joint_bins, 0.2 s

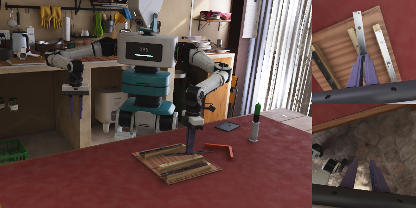R joints 65 61 -71 114 -102 92 29, 411 -280 115, 1 0 -100, 37 -93 0, 30. L joints 78 41 -87 66 -96 82 144, 572 317 82, 1 -1 -100, 87 49 0, 7. Torso joints 366. Base. Camera 1939 392 702, -94 -16 -29, -19 98 5

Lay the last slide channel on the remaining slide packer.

128 128 128 128 128 128 128 60 128 111 128 111 127 129 152 0 128 128 128 128
